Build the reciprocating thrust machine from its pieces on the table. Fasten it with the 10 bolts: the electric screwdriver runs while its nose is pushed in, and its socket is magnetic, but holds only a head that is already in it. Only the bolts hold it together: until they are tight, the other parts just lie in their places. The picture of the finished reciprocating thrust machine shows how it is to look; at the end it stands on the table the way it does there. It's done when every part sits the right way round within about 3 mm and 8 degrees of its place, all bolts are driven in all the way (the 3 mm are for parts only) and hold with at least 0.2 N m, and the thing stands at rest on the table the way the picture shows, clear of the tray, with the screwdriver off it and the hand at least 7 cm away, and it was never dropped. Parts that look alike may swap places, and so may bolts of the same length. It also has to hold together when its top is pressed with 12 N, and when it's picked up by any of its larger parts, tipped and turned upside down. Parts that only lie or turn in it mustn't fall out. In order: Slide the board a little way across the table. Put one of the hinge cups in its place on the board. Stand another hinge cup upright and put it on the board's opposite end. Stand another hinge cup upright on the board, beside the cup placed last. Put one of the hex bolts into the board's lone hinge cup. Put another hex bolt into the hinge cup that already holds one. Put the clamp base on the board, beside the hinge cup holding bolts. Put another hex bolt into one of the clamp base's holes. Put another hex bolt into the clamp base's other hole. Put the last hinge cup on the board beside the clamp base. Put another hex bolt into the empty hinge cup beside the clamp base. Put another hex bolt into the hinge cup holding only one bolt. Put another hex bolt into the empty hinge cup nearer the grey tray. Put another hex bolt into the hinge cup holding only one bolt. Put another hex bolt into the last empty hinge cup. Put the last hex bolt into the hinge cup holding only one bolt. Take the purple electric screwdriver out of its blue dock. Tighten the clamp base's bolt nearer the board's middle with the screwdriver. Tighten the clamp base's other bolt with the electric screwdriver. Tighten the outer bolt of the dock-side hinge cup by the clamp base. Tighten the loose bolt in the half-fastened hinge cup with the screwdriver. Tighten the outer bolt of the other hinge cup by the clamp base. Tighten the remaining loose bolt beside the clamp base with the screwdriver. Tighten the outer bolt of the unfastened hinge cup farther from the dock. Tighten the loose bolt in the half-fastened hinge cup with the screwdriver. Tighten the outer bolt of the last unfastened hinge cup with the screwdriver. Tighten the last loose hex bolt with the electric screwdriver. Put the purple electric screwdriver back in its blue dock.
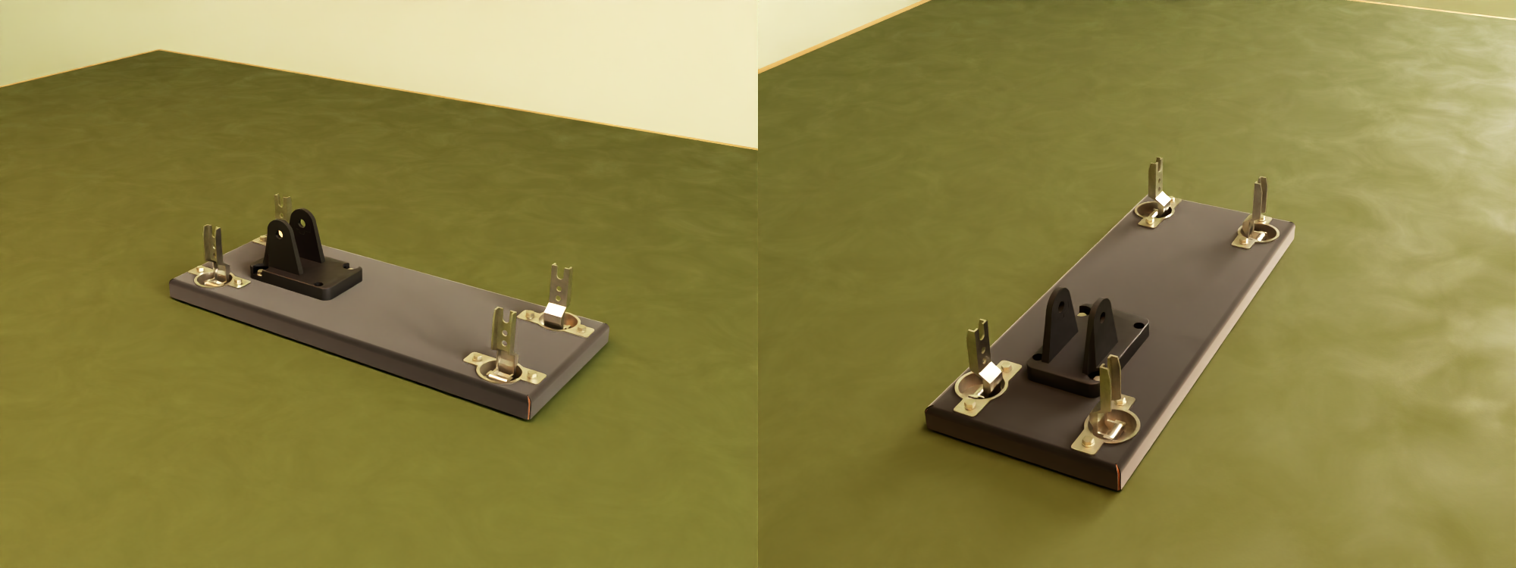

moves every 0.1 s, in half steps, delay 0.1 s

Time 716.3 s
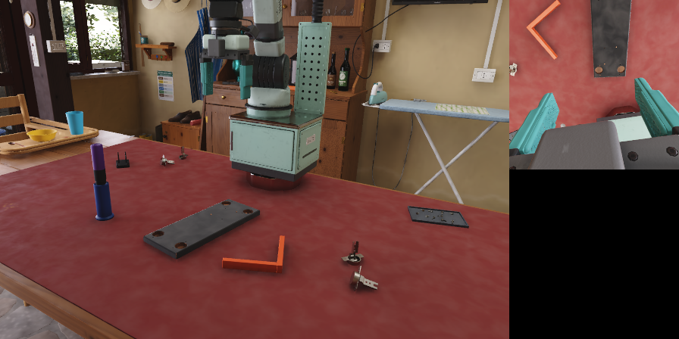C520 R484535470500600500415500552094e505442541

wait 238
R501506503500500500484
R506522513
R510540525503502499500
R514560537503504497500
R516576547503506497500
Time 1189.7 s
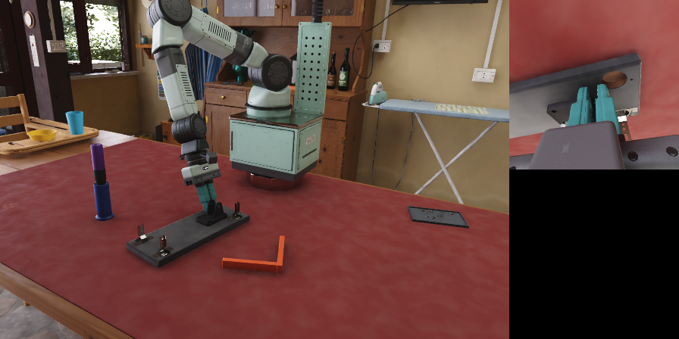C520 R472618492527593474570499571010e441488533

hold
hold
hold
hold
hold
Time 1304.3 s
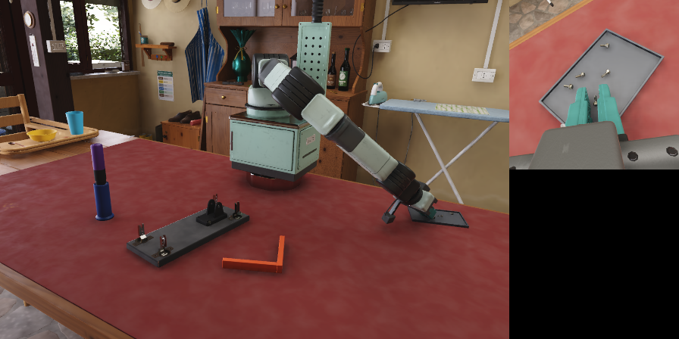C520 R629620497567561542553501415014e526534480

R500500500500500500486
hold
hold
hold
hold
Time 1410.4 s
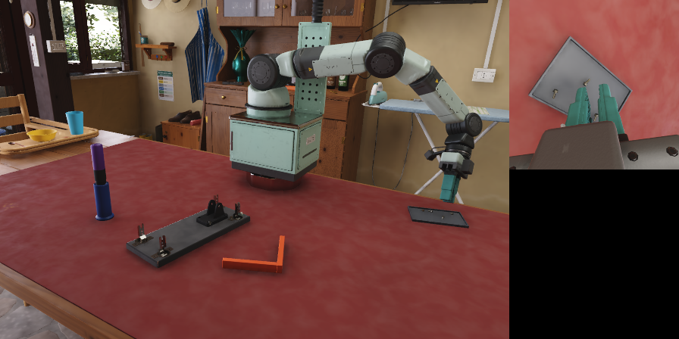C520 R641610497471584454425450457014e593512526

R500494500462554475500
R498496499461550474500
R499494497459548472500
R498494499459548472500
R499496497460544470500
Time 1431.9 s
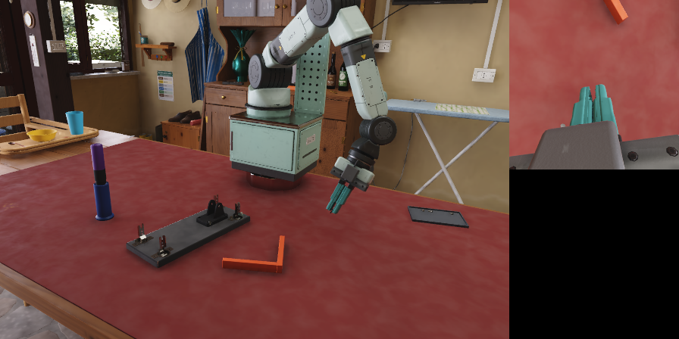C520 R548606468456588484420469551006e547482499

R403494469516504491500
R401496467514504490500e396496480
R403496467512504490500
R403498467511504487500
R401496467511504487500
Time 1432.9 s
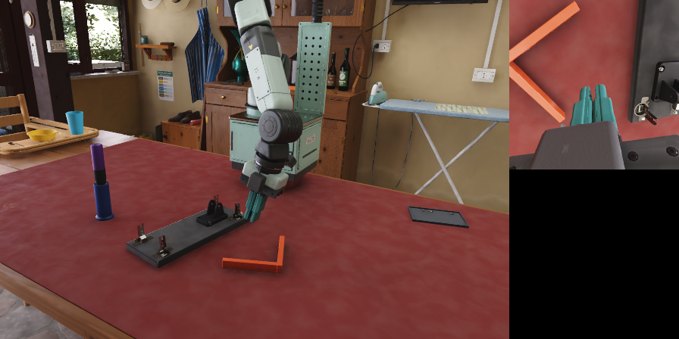C520 R497604451476597506416477550006e496482494

R402496465501502485500
R404496465501502485500
R401496467499502485500
R403496467499502487500
R404494465498502489500
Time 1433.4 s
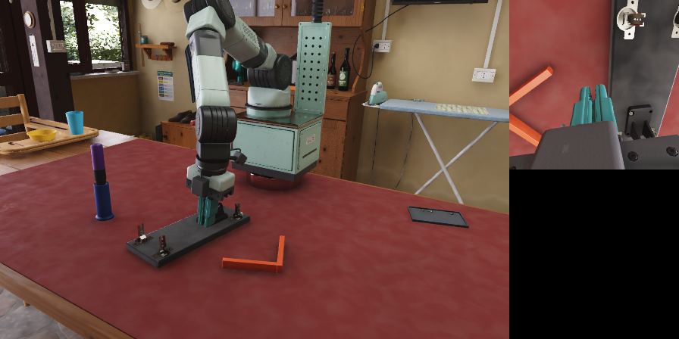C520 R469603441492599507415489551006e469492500

R407496464496502488500
R412498466496502488500
R429504473497500490500
R450512481497500492500
R466528489
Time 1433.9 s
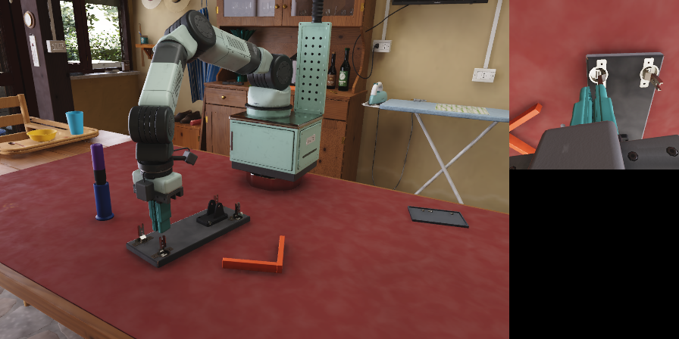C520 R449603434502600505415499552006e460503501

R481544495
R491548496500500500500
R496540499
R498526499
R500516500
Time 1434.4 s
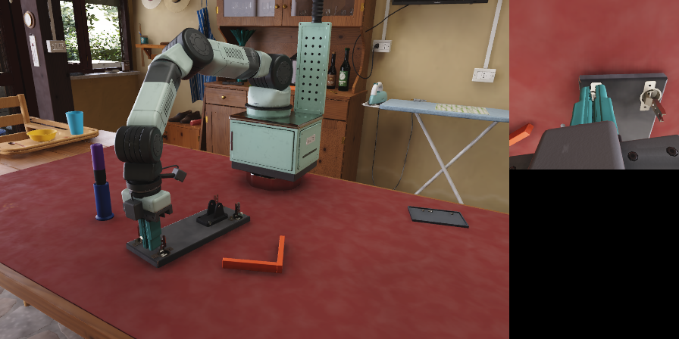C520 R445613433503600505415500552006e458514500

R500510500
R500506500
R500504500
hold
hold
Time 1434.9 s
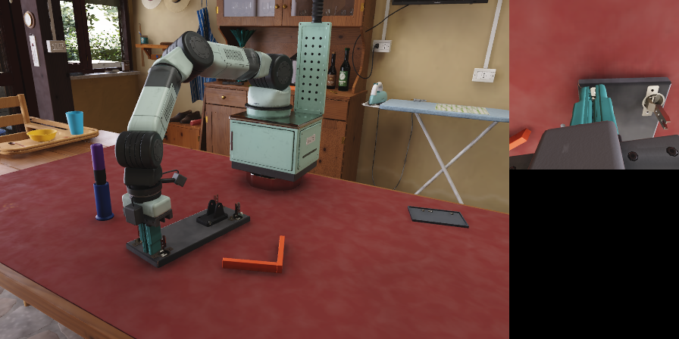C520 R445615432503600504415500552006e458515499

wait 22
R500502500
R496506499500502500500
R496508499500504500500
R498508499
R498508499
R500508500e495510502
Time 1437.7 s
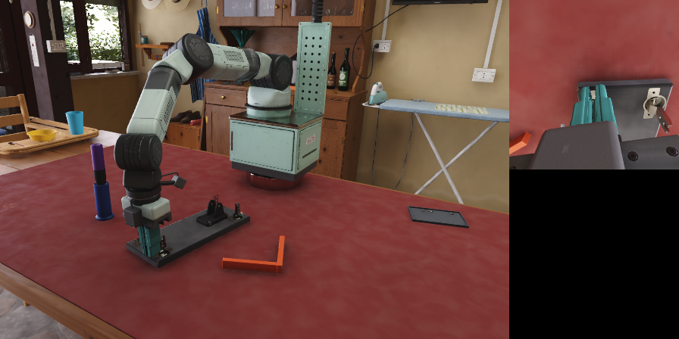C520 R445616432503600504416500554006e458517499

R500506500
R500504500
hold
R500502500503500497500
R500504500506500496500
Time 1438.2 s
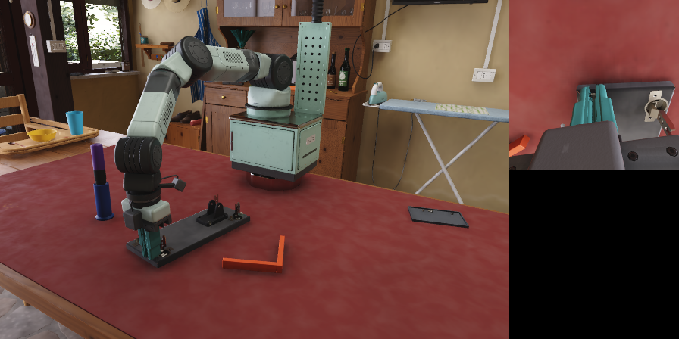C520 R445618432503600505416500554006e458519499

R502504501508500495500
R502506501511500494500
R500506500511500494500
R500504500510500495500
R500502500506500496500
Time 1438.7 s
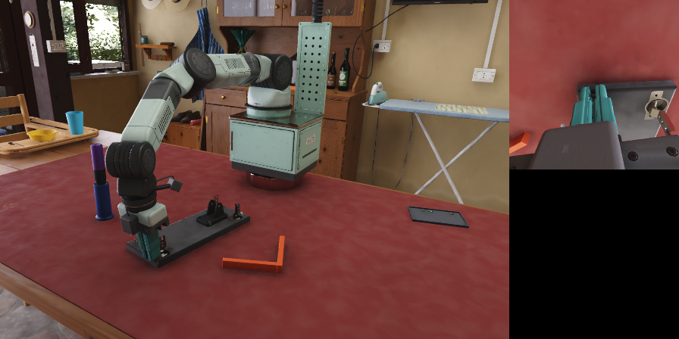C520 R445618432508599513416500554006e460526496

R501502498503500497500
R500504500
R500504500
R500506500
hold
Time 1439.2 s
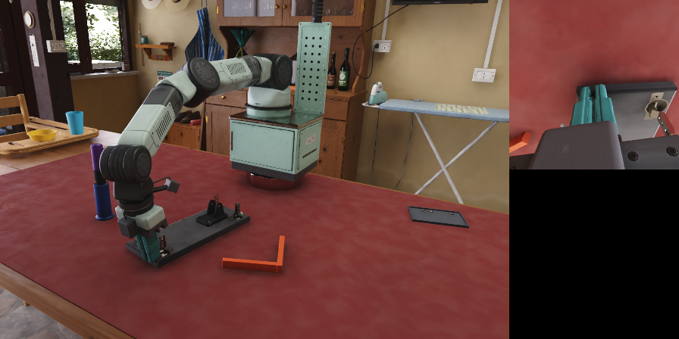C520 R445619432511598516416500554006e462530495

R500504500
hold
hold
hold
hold
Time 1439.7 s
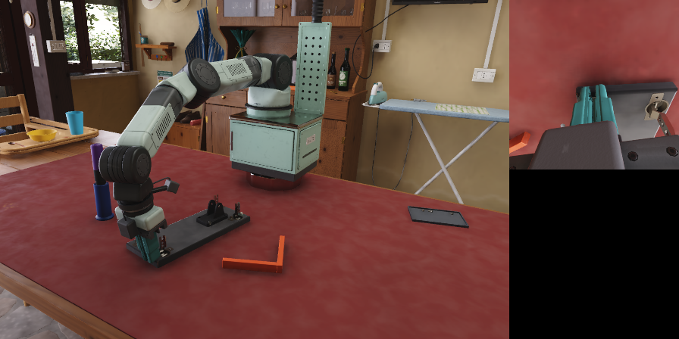C520 R445619432511598516416501554006e463531495

hold
hold
hold
hold
hold
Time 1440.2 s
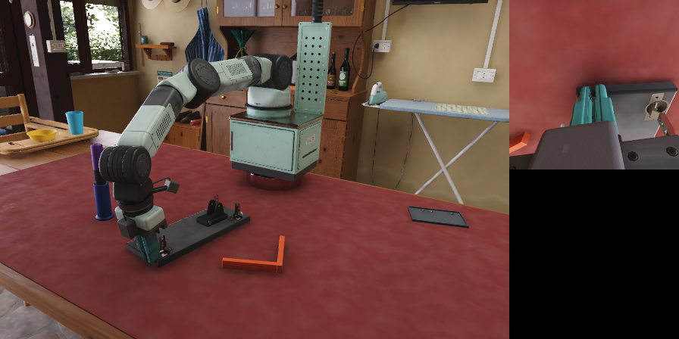C520 R445619432511598516416501554006e463531495

hold
hold
hold
hold
hold
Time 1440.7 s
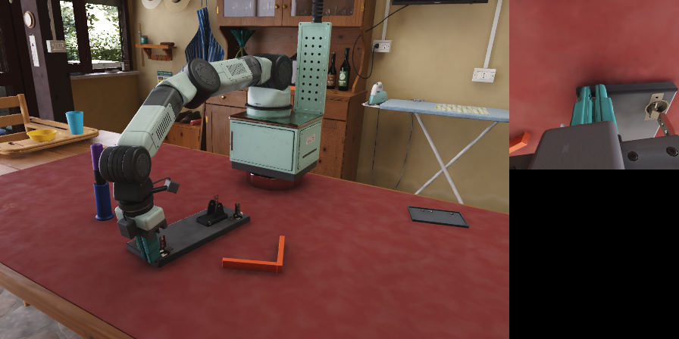C520 R445619432511598516416501554006e463531495

hold
hold
hold
hold
hold
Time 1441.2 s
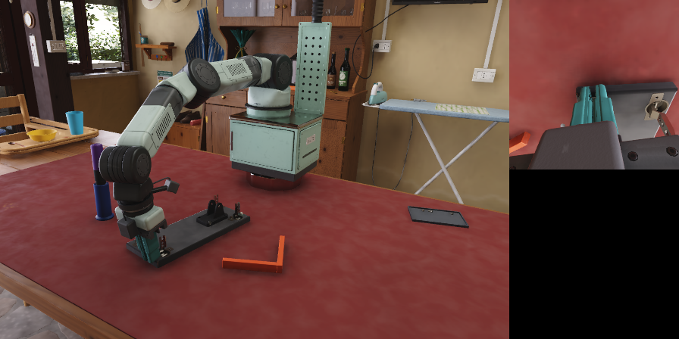C520 R445619432511598516416501554006e463531495

hold
hold
R500504500500500500514
R500504500500500500504
hold
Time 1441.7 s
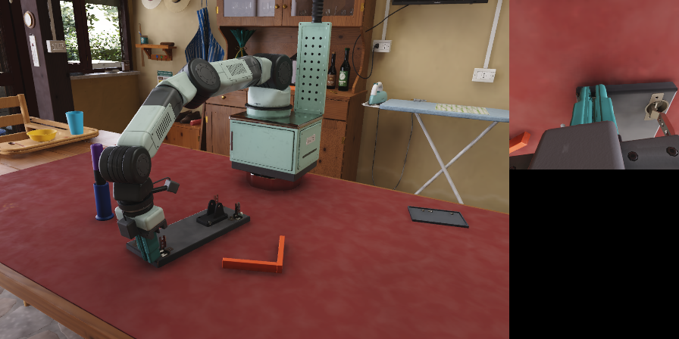C520 R445619432511598516416500554010e463531495

hold
hold
hold
hold
hold
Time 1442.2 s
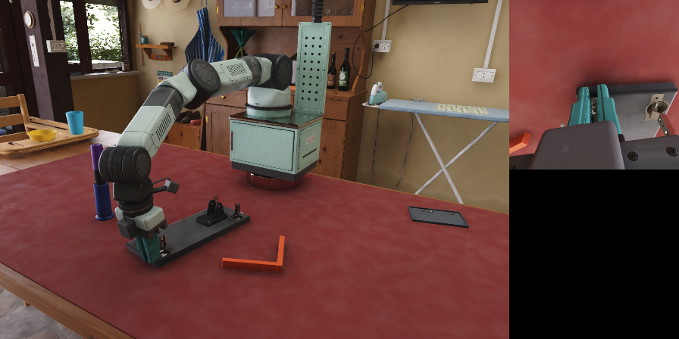C520 R445619432511598516416501554010e463531495

hold
hold
hold
hold
hold
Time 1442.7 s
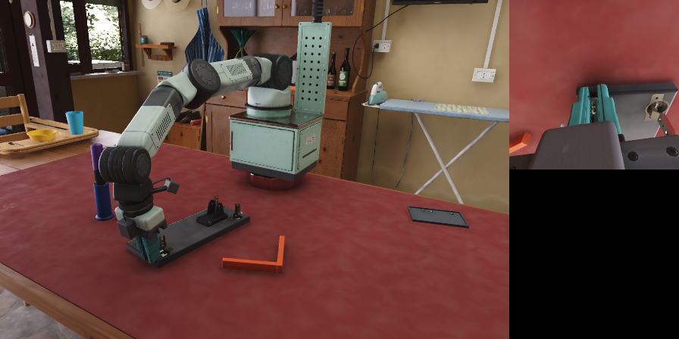C520 R445619432511598516416501554010e463531495

hold
hold
hold
hold
hold
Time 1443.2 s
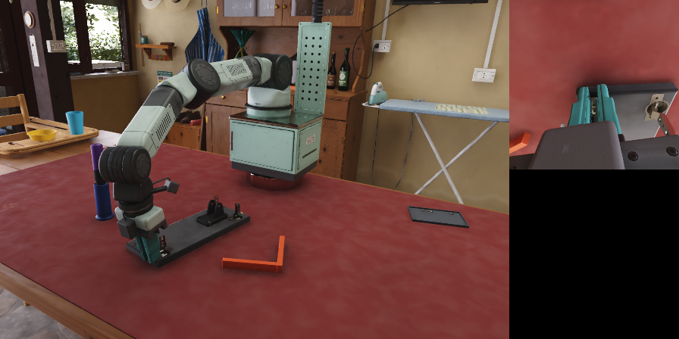C520 R445619432511598516416501554010e463531495

hold
hold
hold
hold
hold
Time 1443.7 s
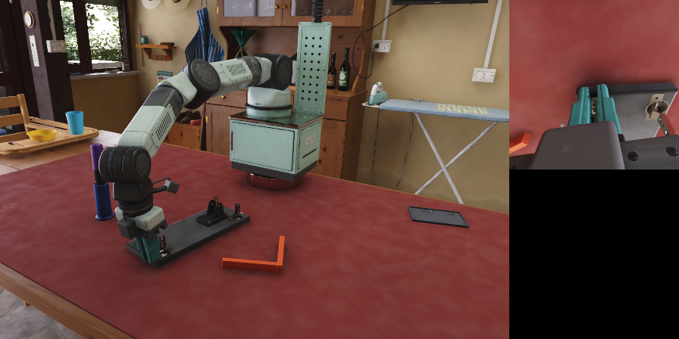C520 R445619432511598516416501554010e463531495

hold
hold
hold
hold
hold
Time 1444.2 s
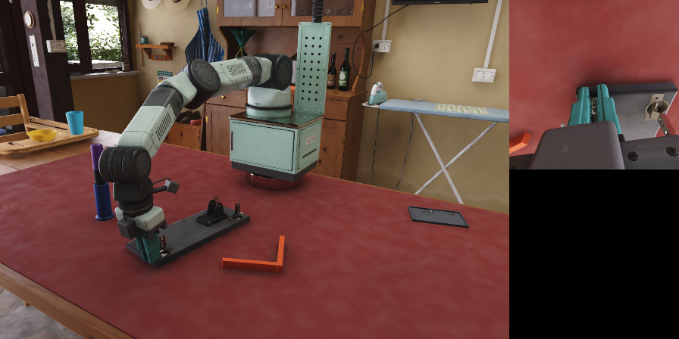C520 R445619432511598516416501554010e463531495

hold
hold
hold
hold
hold
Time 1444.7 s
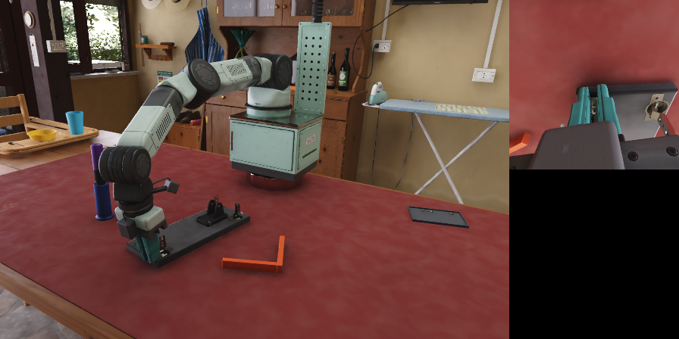C520 R445619432511598516416501554010e463531495

hold
hold
hold
hold
hold
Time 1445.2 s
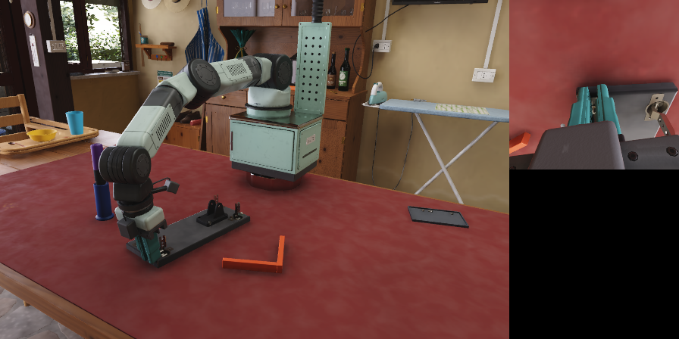C520 R445619432511598516416501554010e463531495

hold
hold
hold
hold
hold
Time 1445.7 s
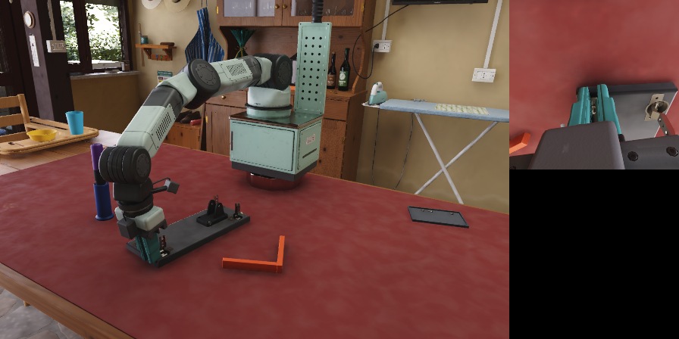C520 R445619432511598516416501554010e463531495

hold
hold
hold
hold
hold
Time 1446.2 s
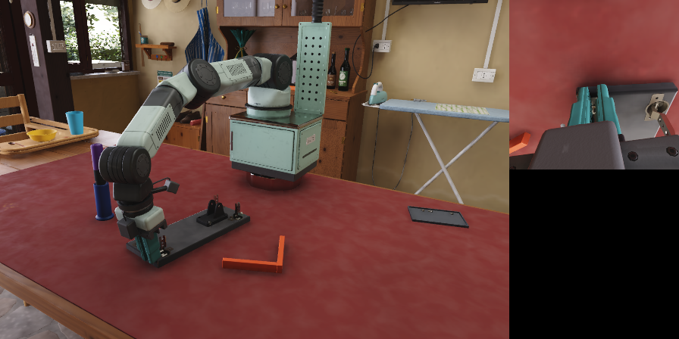C520 R445619432511598516416501554010e463531495

hold
hold
hold
hold
hold
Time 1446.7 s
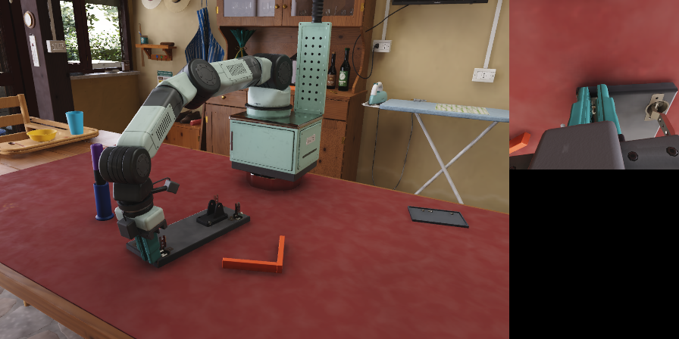C520 R445619432511598516416501554010e463531495

hold
hold
hold
hold
hold
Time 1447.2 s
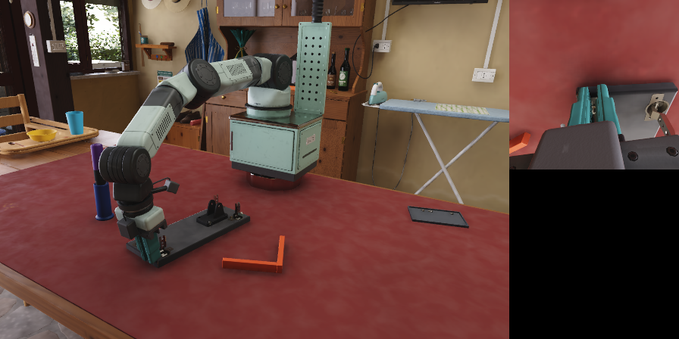C520 R445619432511598516416501554010e463531495

hold
hold
hold
hold
hold
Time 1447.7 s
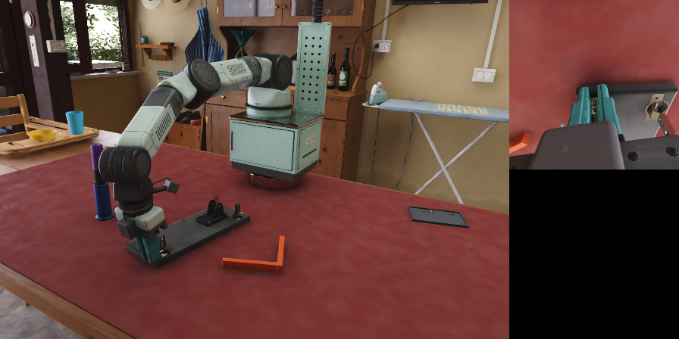C520 R445619432511598516416501554010e463531495

hold
hold
hold
hold
hold
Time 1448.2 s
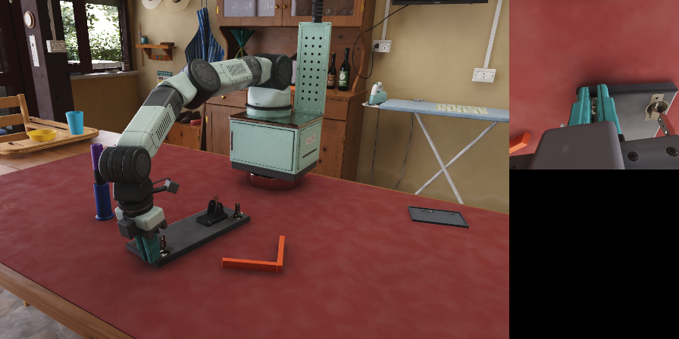C520 R445619432511598516416501554010e463531495

hold
hold
hold
hold
hold
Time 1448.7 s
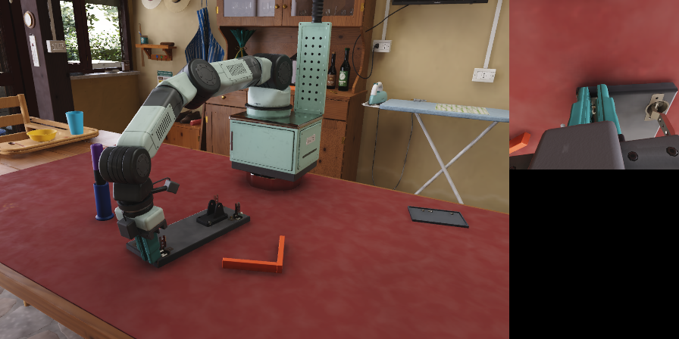C520 R445619432511598516416501554010e463531495

hold
hold
hold
hold
hold
